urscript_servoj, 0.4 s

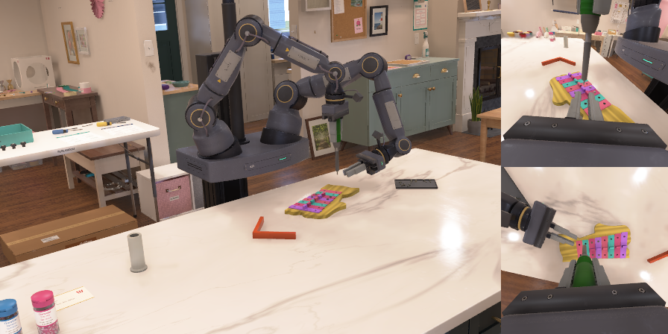R joints -52 51 -10 83 -7 61 28, 401 129 988, 0 0 -100, 35 -94 0, 29. L joints 28 61 -4 88 38 80 25, 410 174 854, -22 -94 -27, -97 23 0, 12. Torso joints 540. Base. Camera 1759 -1112 1434, -80 52 -28, 56 83 -7
servoj([-0.9157, 0.8863, -0.1785, 1.4485, -0.1202, 1.0639, 0.4941]) # right
rq_move(187) # right
servoj([0.4815, 1.0643, -0.0630, 1.5336, 0.6625, 1.4014, 0.4392]) # left
rq_move(226) # left
set_torso([0.540])
set_base([0.000, 0.000, 0.0000])

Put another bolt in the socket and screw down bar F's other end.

servoj([-0.8753, 0.7615, -0.1997, 1.7022, -0.1488, 0.9186, 0.4567]) # right
rq_move(255) # right
servoj([0.3092, 0.9247, -0.2055, 1.4543, 0.3423, 1.3322, 0.4458]) # left
rq_move(210) # left
